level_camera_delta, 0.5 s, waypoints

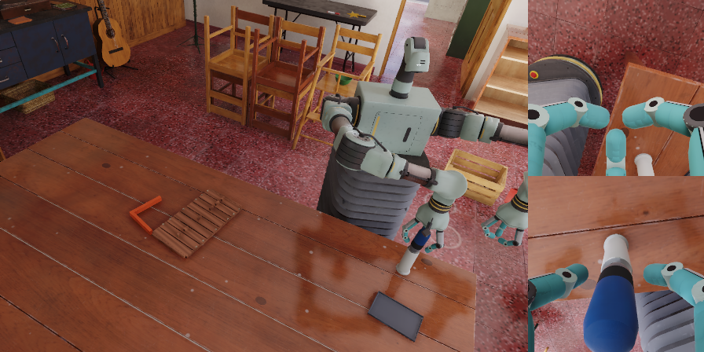R 566 837 733, -1 100 -1, -44 0 90, 58, tips 0 -37 146, 32 19 146, -32 18 146. L 832 835 757, 0 100 0, 32 0 -95, 14, tips 0 15 133, 13 -8 133, -13 -8 133. Base. Camera 997, 5 64 77, 100 -8 0

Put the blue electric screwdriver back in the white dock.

R500420499500500500501t500500500i500499500m500500500 L500500500t500500500i499501500m500500500 B500500500
